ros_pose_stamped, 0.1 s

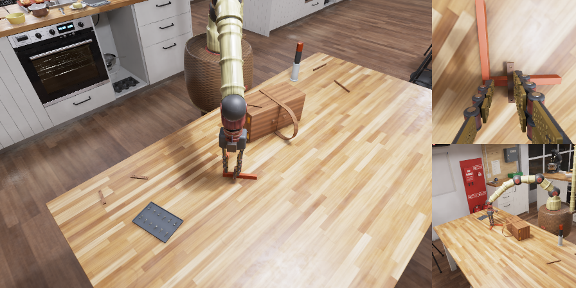R 588 -482 808, -1 1 -100, 78 63 0, 30. Base. Camera 1089 -1007 1587, -55 49 -67, 68 73 -2
pose: {position: {x: 0.5879, y: -0.4822, z: 0.8081}, orientation: {x: -0.430, y: -0.903, z: -0.002, w: 0.004}}
gripper: {position: 0.0304}
base: {forward: 0.0000, left: 0.0000, turn_left: 0.000}

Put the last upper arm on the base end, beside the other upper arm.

pose: {position: {x: 0.5932, y: -0.4781, z: 0.8075}, orientation: {x: -0.430, y: -0.903, z: -0.001, w: 0.004}}
